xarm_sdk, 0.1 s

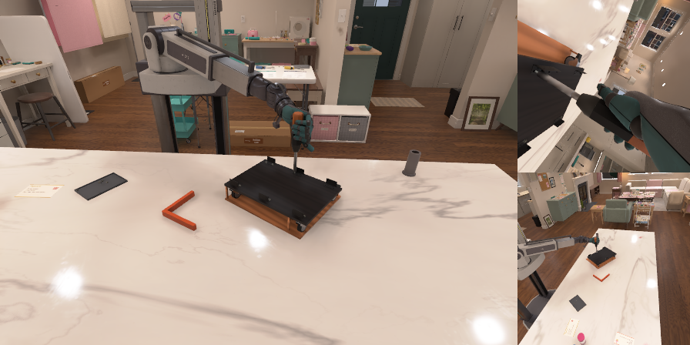R 623 587 205, 93 -20 -30, 18 98 -8, 0, tips 66 96 79, 21 41 87, 5 33 79, -11 32 74, -28 39 72. Base. Camera 1411 545 573, -85 -8 -52, -9 100 -1
arm.set_servo_cartesian([623.2, 587.1, 205.4, -165.1, 72.1, -176.2])
arm.set_gripper_position(0)
arm.move_thumb(65.5, 95.6, 78.6)
arm.move_index(21.0, 41.1, 86.6)
arm.move_middle(5.1, 33.1, 78.7)
arm.move_ring(-10.9, 31.6, 73.7)
arm.move_little(-27.9, 38.8, 71.6)
base.move(0.0, 0.0, 0.0)

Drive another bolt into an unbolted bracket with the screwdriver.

arm.set_servo_cartesian([621.4, 582.6, 205.5, -165.1, 72.1, -176.3])
arm.move_thumb(64.2, 95.5, 79.8)
arm.move_index(21.1, 39.2, 80.7)
arm.move_middle(4.7, 33.0, 72.2)
arm.move_ring(-10.8, 32.1, 68.9)
arm.move_little(-27.9, 38.3, 69.1)
